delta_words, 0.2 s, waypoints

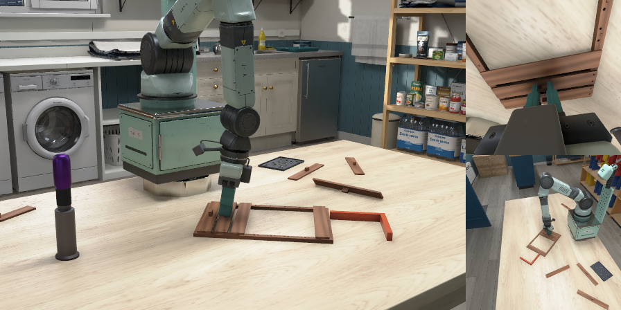R -12 452 1300, -14 99 1, -11 0 -99, 17. Camera 1243, 0 24 97, 100 -1 0

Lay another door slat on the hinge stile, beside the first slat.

R open 14
